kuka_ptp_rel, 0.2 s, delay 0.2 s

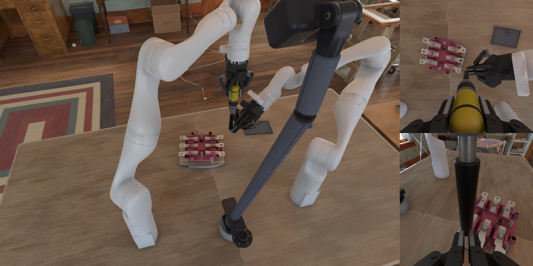R joints -50 59 -72 120 -2 38 96, 353 -122 186, -21 80 -56, 97 26 0, 5. L joints 52 30 -9 52 5 98 -59, 349 -100 392, 1 0 -100, 0 -100 0, 35. Camera -408 223 989, 68 -17 -71, -25 -97 -1

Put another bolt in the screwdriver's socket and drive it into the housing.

R: PTP_REL {A1 0.62, A2 0.95, A3 0.98, A4 0.10, A5 0.68, A6 -0.90, A7 0.37}
R: GRIP(0.0)
L: GRIP(0.0)
